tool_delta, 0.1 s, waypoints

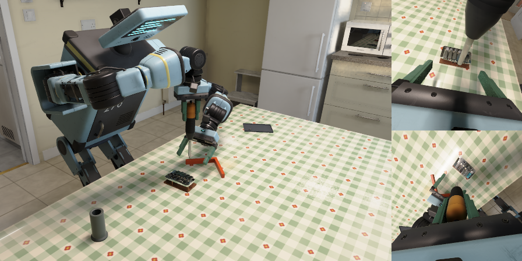R -7 421 1045, 0 100 1, -95 0 -33, 34. L 4 591 1058, -44 59 -68, -84 0 54, 110. Base. Camera 1429, 1 41 91, 100 -3 0

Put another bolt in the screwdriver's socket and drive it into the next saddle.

R504508501500500489466 L497500504500500500500 B500500500
